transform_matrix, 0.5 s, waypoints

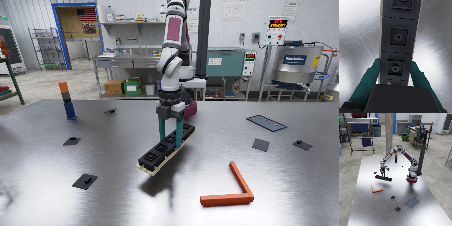R 421 -37 829, -1 0 -100, -50 -87 0, 50. Camera 896 -5 1137, -91 -7 -40, -7 100 -1
matrix: 0.869 -0.495 -0.009 0.421 -0.495 -0.869 0.002 -0.037 -0.009 0.003 -1.000 0.829; gripper: 0.050

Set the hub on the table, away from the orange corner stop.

matrix: 0.998 0.059 -0.002 0.437 0.059 -0.998 -0.002 -0.101 -0.002 0.002 -1.000 0.828; gripper: 0.044
